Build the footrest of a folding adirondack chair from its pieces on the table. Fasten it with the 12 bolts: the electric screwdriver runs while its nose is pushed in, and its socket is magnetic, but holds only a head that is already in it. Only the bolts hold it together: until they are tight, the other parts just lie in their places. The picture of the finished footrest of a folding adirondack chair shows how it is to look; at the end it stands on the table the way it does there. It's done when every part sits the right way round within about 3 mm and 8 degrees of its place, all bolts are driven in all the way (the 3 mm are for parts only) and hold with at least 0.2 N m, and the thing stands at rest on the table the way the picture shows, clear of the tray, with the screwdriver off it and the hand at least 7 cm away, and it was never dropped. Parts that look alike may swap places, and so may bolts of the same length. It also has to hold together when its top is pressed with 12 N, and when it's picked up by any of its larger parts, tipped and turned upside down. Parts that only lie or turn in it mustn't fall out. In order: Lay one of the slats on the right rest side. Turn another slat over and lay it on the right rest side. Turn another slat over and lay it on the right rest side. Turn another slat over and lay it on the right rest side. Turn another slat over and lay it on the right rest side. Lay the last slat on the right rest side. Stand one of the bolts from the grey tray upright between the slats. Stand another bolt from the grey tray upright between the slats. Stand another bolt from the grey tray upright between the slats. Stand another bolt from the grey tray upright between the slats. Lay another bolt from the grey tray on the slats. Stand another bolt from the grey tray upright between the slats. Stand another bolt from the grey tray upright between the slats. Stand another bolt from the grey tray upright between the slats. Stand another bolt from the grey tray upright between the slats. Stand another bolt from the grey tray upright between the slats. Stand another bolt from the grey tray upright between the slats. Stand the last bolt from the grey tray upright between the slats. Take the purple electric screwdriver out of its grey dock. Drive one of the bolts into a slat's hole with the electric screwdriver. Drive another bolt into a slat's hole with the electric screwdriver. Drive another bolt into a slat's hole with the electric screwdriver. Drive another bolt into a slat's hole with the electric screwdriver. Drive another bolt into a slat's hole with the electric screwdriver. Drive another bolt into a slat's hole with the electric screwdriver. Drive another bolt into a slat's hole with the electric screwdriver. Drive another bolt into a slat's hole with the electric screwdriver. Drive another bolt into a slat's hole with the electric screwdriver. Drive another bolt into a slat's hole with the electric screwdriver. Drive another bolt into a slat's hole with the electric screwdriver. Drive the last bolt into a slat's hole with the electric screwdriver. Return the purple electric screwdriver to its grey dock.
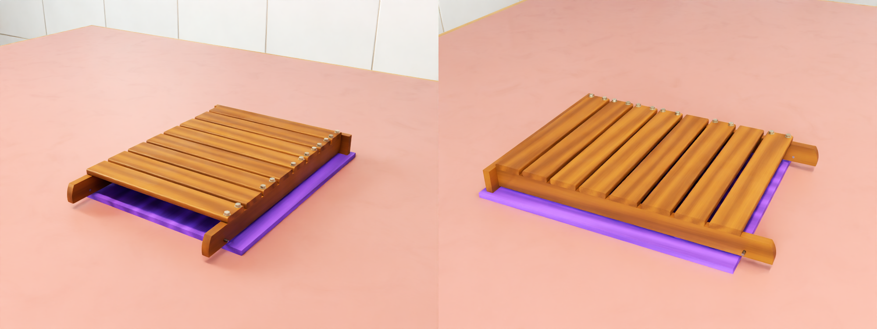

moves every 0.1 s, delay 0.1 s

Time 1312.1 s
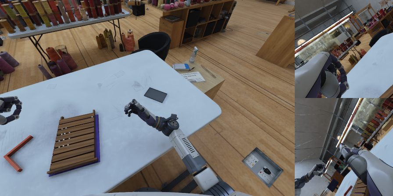C550 R476622323413475456461478589000t564596580i523580605m505584611r487578606l469568591e558637248 L380597316500582557500557418000t518459606i520448607m507455562r490457556l478458551e389612195 E500549

B465562534
B466565536
L500500500 B467567537
B467568537
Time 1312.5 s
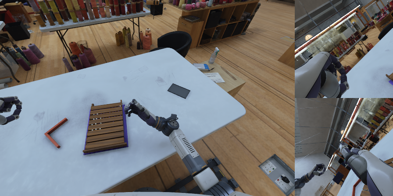C549 R476622323414475456461478589000t564596580i523580605m505584611r487578606l469568591e562637250 L379597316500582557500557418000t518459606i520448607m507455562r490457556l478458551e391612198 E500549

B469569537
B472571537
B475571536
B476571536
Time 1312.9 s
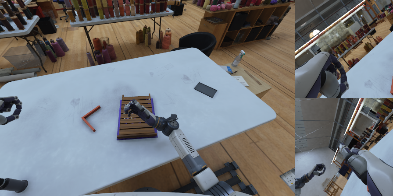C549 R476622323414475456461478589000t564596580i523580605m505584611r487578606l469568591e558637250 L380597316500582558500558418000t518459606i520448607m507455562r490457556l478458551e388612196 E500549

B478570536
B480569535
B483566533
B486565532
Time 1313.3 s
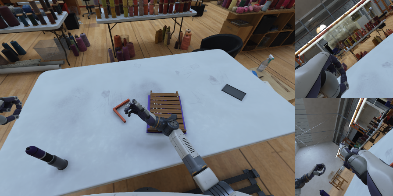C549 R476622323413475456461478589000t564596580i523580605m505584611r487578606l469568591e562637250 L380597316500582558500558418000t518459606i520448607m507455562r490457556l478458551e392612199 E500549

B488563531
B490559530
B491555528
B493551526
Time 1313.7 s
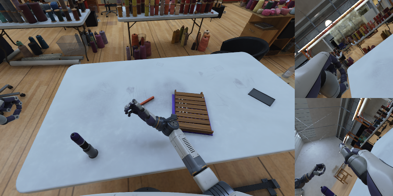C549 R476622323413475456461478589000t564596580i523580605m505584611r487578606l469568591e562637249 L380597316500582557500557418000t518459606i520448607m507455562r490457556l478458551e392612198 E500549

B495547523
B496542522
B497537519
B499533517
